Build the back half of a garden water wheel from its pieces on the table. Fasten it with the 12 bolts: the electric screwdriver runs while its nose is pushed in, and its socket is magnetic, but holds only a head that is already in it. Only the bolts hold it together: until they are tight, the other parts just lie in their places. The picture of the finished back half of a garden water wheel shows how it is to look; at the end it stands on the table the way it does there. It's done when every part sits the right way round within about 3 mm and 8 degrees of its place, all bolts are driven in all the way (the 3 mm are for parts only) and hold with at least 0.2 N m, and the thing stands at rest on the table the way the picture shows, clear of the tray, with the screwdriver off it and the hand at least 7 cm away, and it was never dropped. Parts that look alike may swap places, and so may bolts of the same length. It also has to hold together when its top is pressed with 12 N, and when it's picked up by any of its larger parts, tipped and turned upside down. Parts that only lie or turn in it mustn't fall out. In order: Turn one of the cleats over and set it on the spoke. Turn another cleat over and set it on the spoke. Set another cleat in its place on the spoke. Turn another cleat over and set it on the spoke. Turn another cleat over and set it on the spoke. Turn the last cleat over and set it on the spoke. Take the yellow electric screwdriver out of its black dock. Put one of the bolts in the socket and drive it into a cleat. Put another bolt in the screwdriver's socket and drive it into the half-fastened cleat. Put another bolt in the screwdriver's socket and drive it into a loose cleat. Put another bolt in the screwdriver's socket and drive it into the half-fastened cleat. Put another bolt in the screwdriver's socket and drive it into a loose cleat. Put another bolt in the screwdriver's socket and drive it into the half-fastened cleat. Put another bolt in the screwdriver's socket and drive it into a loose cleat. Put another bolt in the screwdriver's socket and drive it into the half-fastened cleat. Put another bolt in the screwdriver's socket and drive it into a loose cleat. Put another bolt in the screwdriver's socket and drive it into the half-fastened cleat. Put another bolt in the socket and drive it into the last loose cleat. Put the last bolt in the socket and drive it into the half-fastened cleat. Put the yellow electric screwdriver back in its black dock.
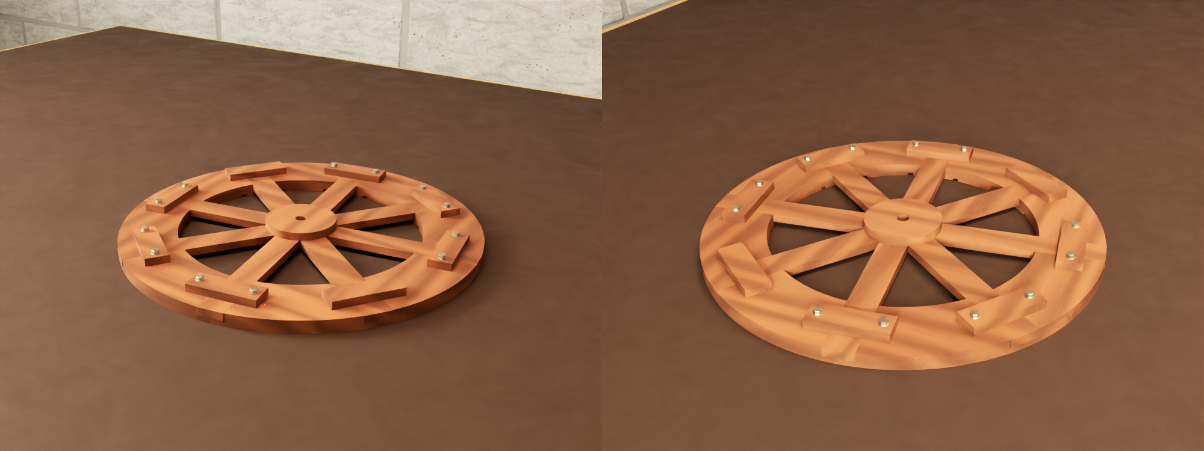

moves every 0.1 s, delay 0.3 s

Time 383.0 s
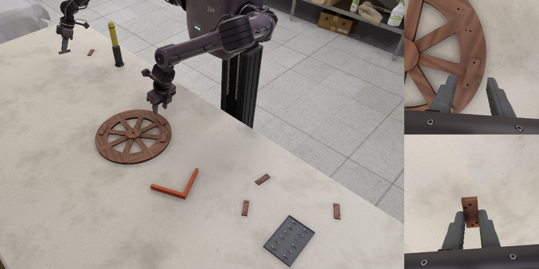C545 R326719628468591474541488410018e411611641 L455723518480595522567497574048e525618477

R523458478491502493500 L503479494527484509500
R523456479492502494500e525484519 L504479495528485508500e544525497
R524454479492502494500e528488528 L505480496528486507500
R526453478491502494500e527494530 L505482497527489505500
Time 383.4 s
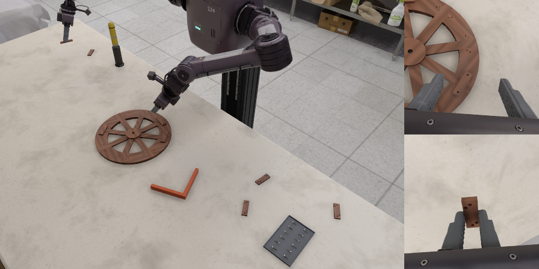C545 R336699619476590463536473411018e421597644 L455713516456577547546475585076e552627468

R528455476491502494500e525497527 L505485496525491505500
R529457473491502492500e521501524 L503489495518493504500
R530459470490502491500 L502493496511496502500
R532465468489502490500 L501496499506499501500
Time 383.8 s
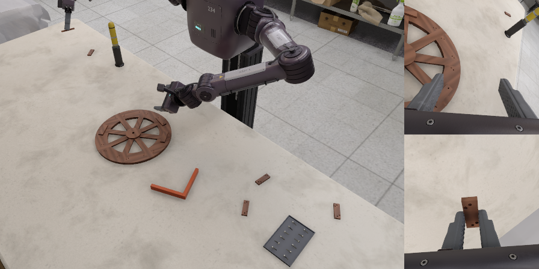C545 R348677608482585451529457415018e436591658 L457704514438545564533442574076e572640469

R534470468489502488500
R536471469489502488500
R538468469489502488500
R539467469489502488500
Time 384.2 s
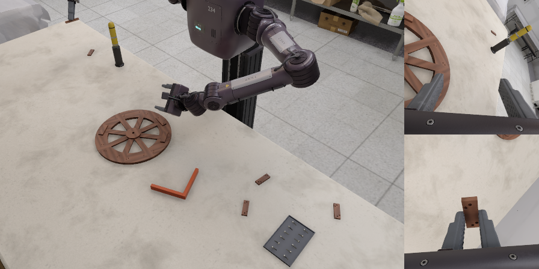C545 R362662595493578438518440422018e444592667 L458703513435537566532434568076e575642469

R538469469489502488500
R538478469489502487500
R540487468489501486500 L501500500
R541498468489500486500
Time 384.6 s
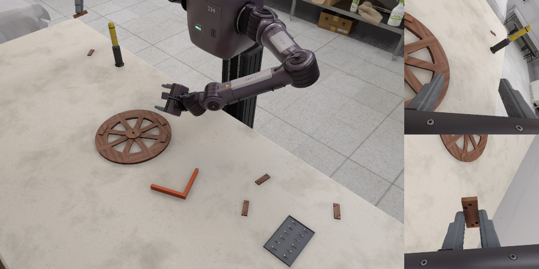C545 R376650583502569428505428431018e447597673 L458703513435537566532434568076e574642469

R542507468490500485500
R541512467490499485500e485528506
R541514467490499485500
R542515468490499485500
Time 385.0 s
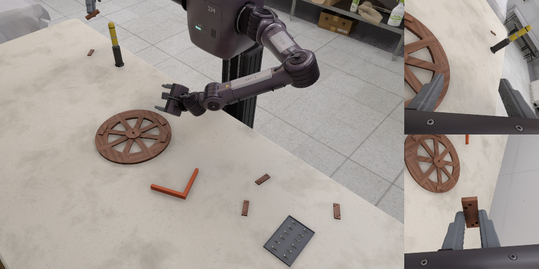C545 R396647567516553417485418445018e444612682 L458703513435537566532435568076e574642469

R541515469491499486500
R538520472492499486500
R535527475493499487500
R529534477494498489500e472523486
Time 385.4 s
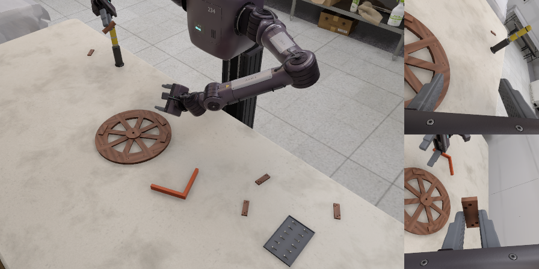C545 R414654552528535411467416457018e437623683 L458703513435537566532435568076e575642469

R525539478494497490500
R523541478495497490500
R524541479496498490500
R526540480496498490500
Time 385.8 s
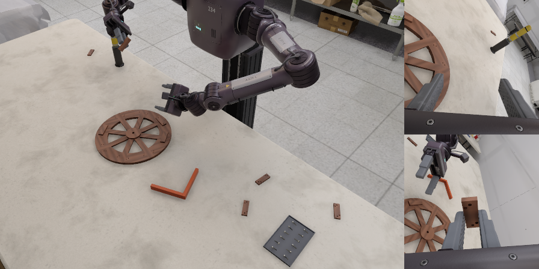C545 R426666542535522409454419463018e429630679 L458703513435537566532435568076e575642469

R527540480495497490500
R525540480495497490500
R525539479496497490500
R524536479496498491500
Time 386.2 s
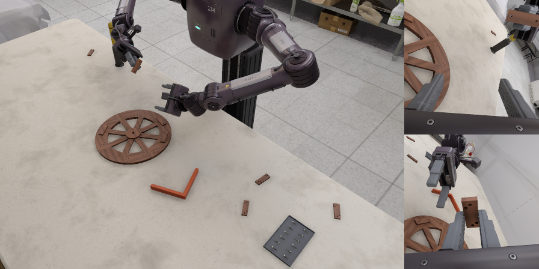C545 R438686531542508410442426467018e417655668 L458703513435537566532435568076e574642469

R522532481496498492500
R516523487498498494500
R510513493499499497500
R505506498
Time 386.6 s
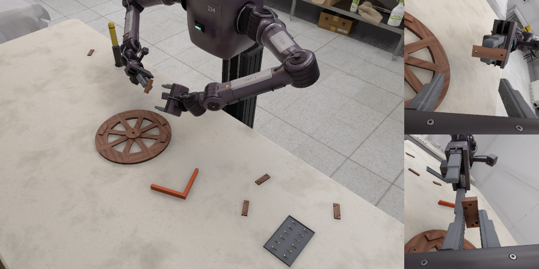C545 R448703522546495411433432469018e417676657 L458703513435537566532435568076e574642469

R502501500500500499500
hold
R500499501
hold
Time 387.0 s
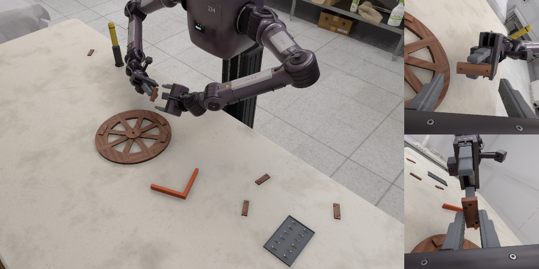C545 R450706520546493412431434469018e418680654 L458703513435537566532435568076e574642469

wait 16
L499500502
L497501505
L493502509
L489504512
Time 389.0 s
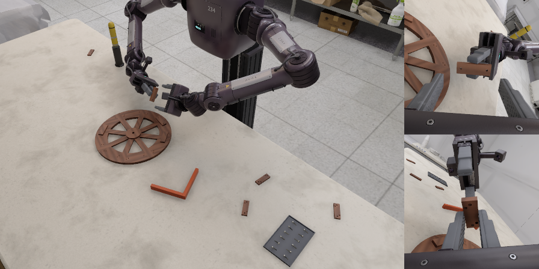C545 R450706520546493412431435469018e418680654 L457703513435537566532435568076e574642469

L488505513
L489503511
L492502509
L495501506
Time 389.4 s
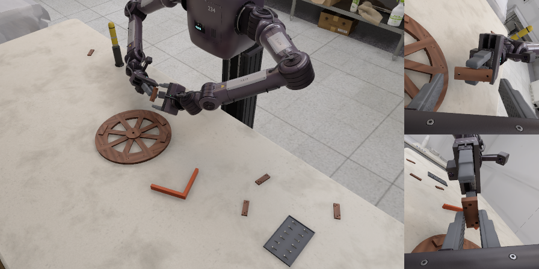C545 R450706520546493412431435469018e418680654 L453705518435537566532435568076e569643468

L498501503
hold
hold
L501500501500500500460
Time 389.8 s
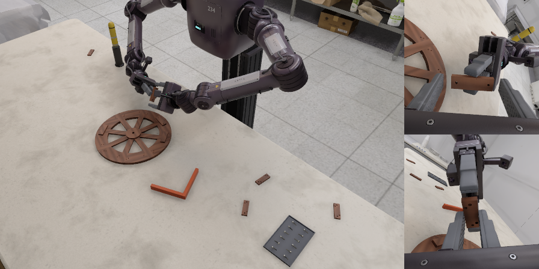C545 R450706520546493412431435469018e418680654 L450706520435537566532435568076e565644467

L501500501500500500460
L500499501500500500460
hold
L501499500500500500460
L501500500500500500460
L501500500500499500490
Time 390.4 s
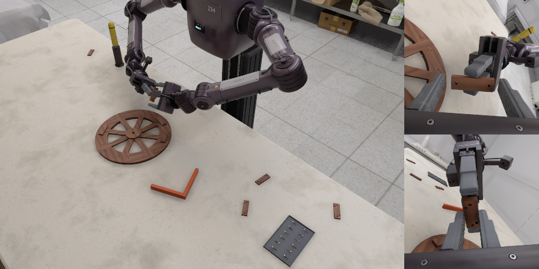C545 R450706520546493412431435469018e418680654 L450706520435537566532434568059e565644467

L501500500500499500490
L501500500500500500490
hold
hold
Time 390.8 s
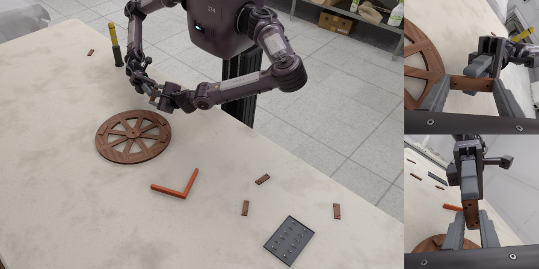C545 R450706520547493412431435469018e418680654 L450706520435537566532434568057e565644467

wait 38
R500499501499500500514
R500499501499500500513
hold
hold
hold
hold
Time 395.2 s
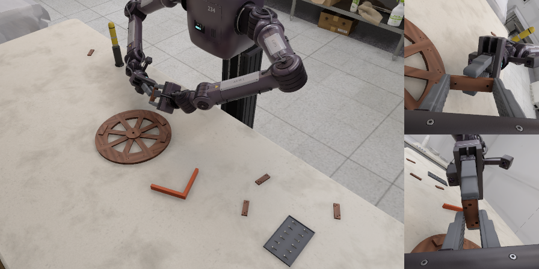C545 R450707520546493412431435469018e418680654 L450706520435537566532434568057e565644467

R501500501
R500500503 L502498499
R499500506 L503498495
R495501511 L505500489496501499500
R491502517500500501540 L506502483491503498500
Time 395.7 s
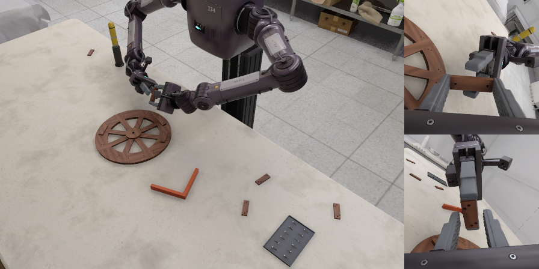C545 R450706520546492412431434469031e418680654 L450706520435537566532434568057e566644467

R483502521502501502540 L503505478484506497500
R475502521503501503540 L499509473477509496500e481475499
R465502517505502506540 L495513471472511495500
R455501513507503508540 L494515470471512494500
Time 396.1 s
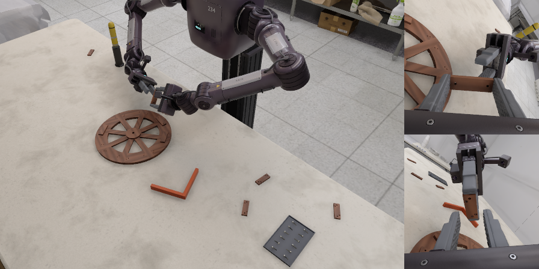C545 R447707526546493412432434469031e418675659 L452707514438544564533440573057e566640467

R450501510508503509533 L495516470471514493500e461478503
R448502510509504510500 L496519469472516491500
R447502510509504511500 L496521468473517490500e451484509
R446501510510504511500 L496522468474518489500e450491512
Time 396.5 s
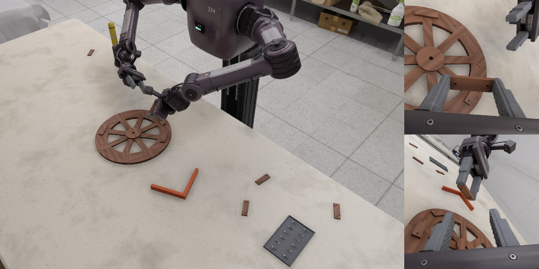C545 R429708532543506410437431466063e417665664 L450713501452572550544470585057e552629468

R448500511510504511500 L497523469476519488500e447497515
R451501514510504511500 L497525470477520487500e446503518
R453503519511504511500 L498526474480518487500e451512518
R454504524512503512500 L498526478484515489500
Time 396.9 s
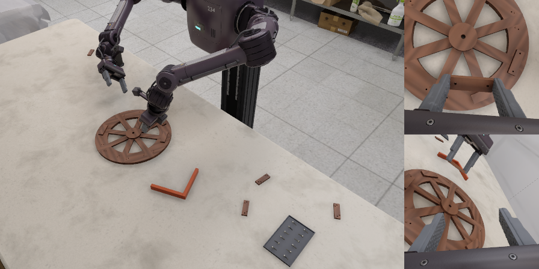C545 R408709536536523410445427460074e416660664 L448721488473592529561493579057e537624471

R456506529512503512500 L499523486490510493500e470518513
R457508533513503513500 L500520493494505497500e484522505
R457508534514503513500 L502515498
R457506533514502513500 L502509499500500500500
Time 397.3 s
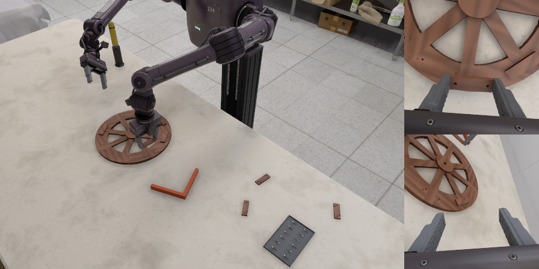C545 R384711546525545414457426449074e415654664 L446733476497600504580500559057e515629479

R461505535514502513500 L502505500
R465505540514502512500 L501502500500500500500
R472506545515502512500
R478507547515501512500
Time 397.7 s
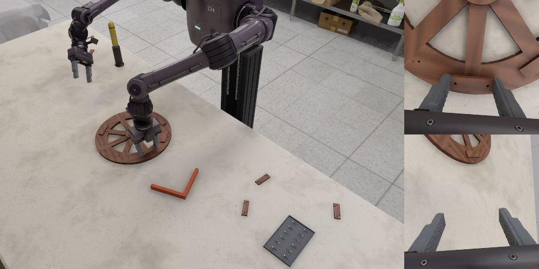C545 R364714561511565424469430436074e414652664 L446739474499600501582500557057e513633479

R480509550515500511500
R479511553515501511500
R480511555516501511500
R484510557515501510500
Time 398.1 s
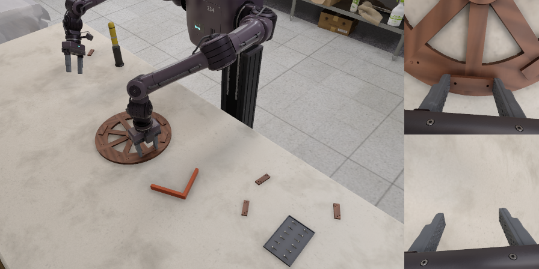C545 R353717578498579438478439424074e415649666 L446739474500600500582500557057e513633479

R489509557514500509500
R495509556514500508500
R499509554514500508500
R502510555513500507500
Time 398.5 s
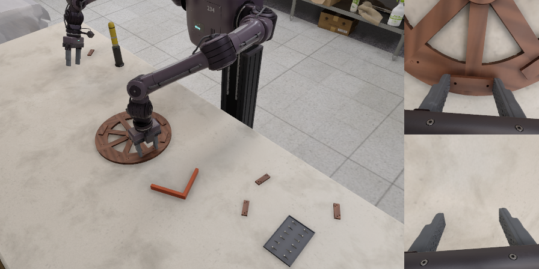C545 R343723606482590460486458411074e419644672 L446739474500600500582500557057e513633479

R503510555513500507500e513490511
R504510554513500507500
R505509554513500506500
R505507556513500506500 L501498500
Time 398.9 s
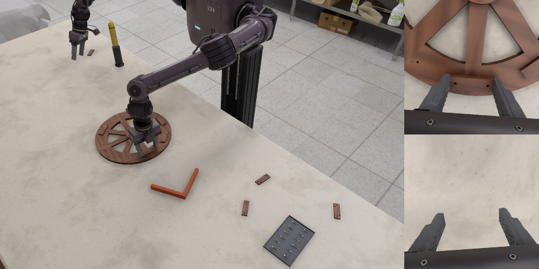C545 R342728630472594479490475404074e426637678 L446739474499600500582500557057e513634479

R506509548511500506500
R506511536508500505500
R504510522505500503500
R502506510
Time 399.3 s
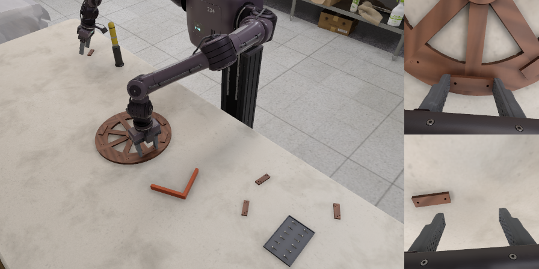C545 R343732654463593497492494401074e431631681 L446739474499600500582500557057e513634479

R502503503
hold
hold
hold
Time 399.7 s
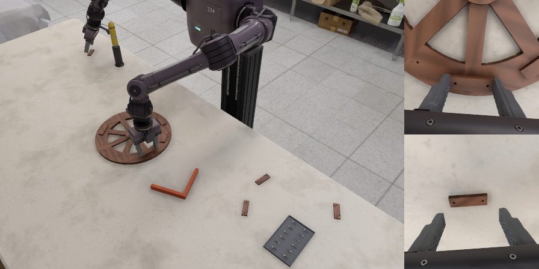C545 R344736662460592503492500400074e432630681 L446739474500600500582500557057e513634479

hold
R501499500
hold
hold
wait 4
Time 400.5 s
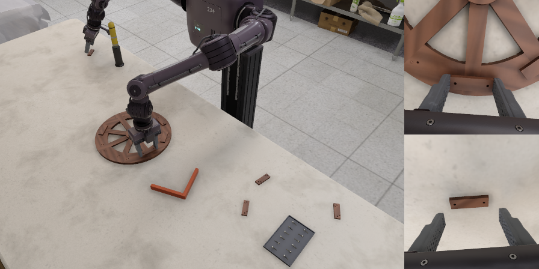C545 R344736662460592503492499400074e432630681 L446739474499600500582500557057e513634479

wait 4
R501502501501501500500 L502501500499500500500
R501506502 L502503499
R501510501500501501500 L501503499
R501512501500501501500 L501501500
R501509500 L501501501
R502505500
hold
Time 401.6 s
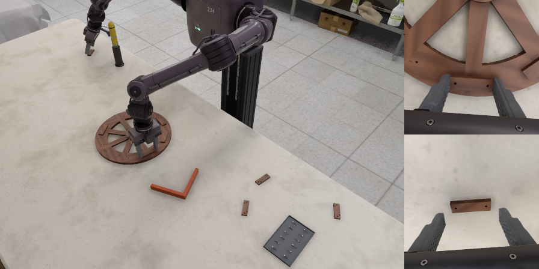C545 R344739663460591504491500400074e431631681 L446740474500600500582501557057e513635479

R501500500
L502501500
hold
hold
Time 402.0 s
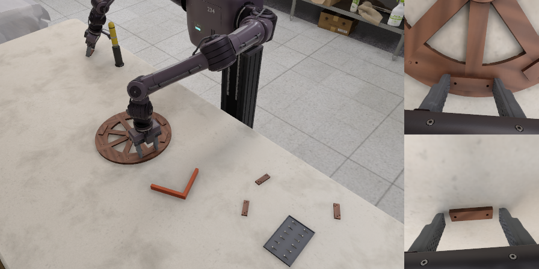C545 R344742663459591504490500400074e430633680 L446740474500600499582501557057e513635479

L501500500
hold
R502498500500500500460
R501499500500500500460
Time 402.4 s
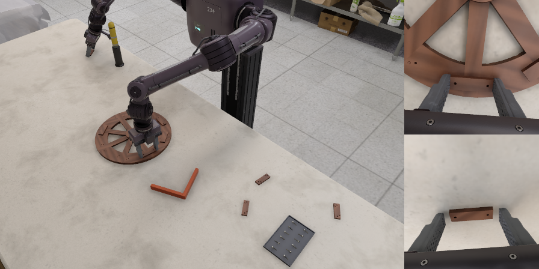C545 R344742663459591504490500400074e429633680 L446741474500600500582500557057e513635479

R501499500500500500460
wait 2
R501499500500500500460
R501499500500500500490
R501499500500500500490
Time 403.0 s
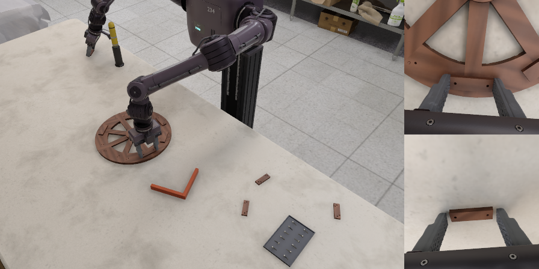C545 R344742663460591504491500400057e429633680 L446741474500600500582500557057e513635479

R501499500500500500490
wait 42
L501500500500500500515
L501500500500500500509
hold
hold
L501500500
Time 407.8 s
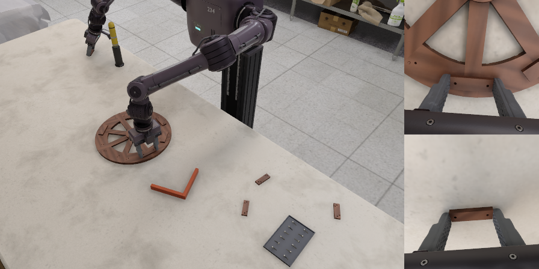C545 R344742663460592504490500400057e429633680 L446741474500600500582500557057e513635479

R501496500 L502497500
R502492500 L502493500
R503486496 L501485503501501501500
R504481491498501499500e504500504 L499478508502501503500
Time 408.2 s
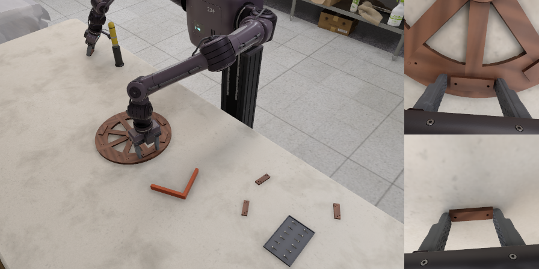C545 R344742663460592504490500400057e429633680 L446741474500600500582500557066e513635480

R505480479496501497500 L494473518506500508500
R506482465494501495500 L489471530511501514500
R509485456492501493500 L486471539514501518500
R510485452491501492500 L484471546517502520500
